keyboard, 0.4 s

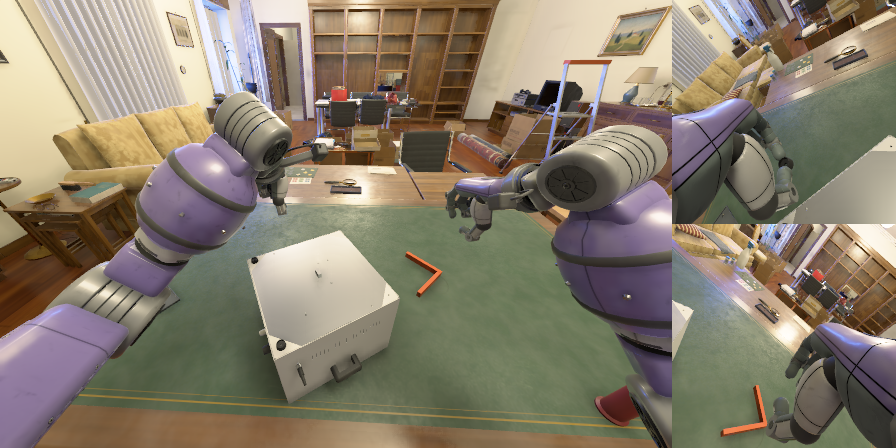R 238 257 359, 1 98 20, -13 -20 97, 15, tips 17 26 107, 17 68 108, 7 43 74, -10 40 66. L -119 250 414, 0 99 11, 32 10 -94, 3, tips 18 -33 106, 18 -59 108, 6 -45 64, -10 -42 57. Base. Head 3 35. Camera 569, 0 58 82, 100 0 0

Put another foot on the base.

L> d44 f20 w18 k3 q15 l1 x3 thumb 1 1 1
